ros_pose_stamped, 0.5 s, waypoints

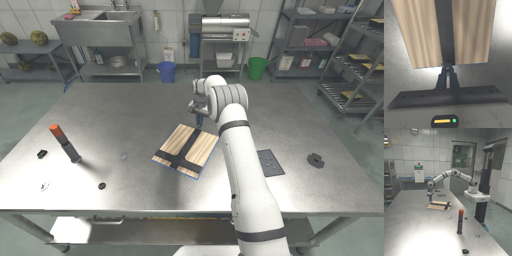R 754 115 64, -1 0 -100, 44 90 -1, 7. Base. Head 0 43. Camera 7 151 731, 73 0 -69, 1 -100 0
pose: {position: {x: 0.7539, y: 0.1155, z: 0.0643}, orientation: {x: -0.227, y: -0.974, z: 0.002, w: 0.006}}
gripper: {position: 0.0067}
base: {forward: 0.0000, left: 0.0000, turn_left: 0.000}
head: {pan: 0.007, tilt: 0.755}

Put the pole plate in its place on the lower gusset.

pose: {position: {x: 0.7568, y: 0.1191, z: 0.0435}, orientation: {x: -0.224, y: -0.974, z: 0.002, w: 0.000}}
gripper: {position: 0.0000}
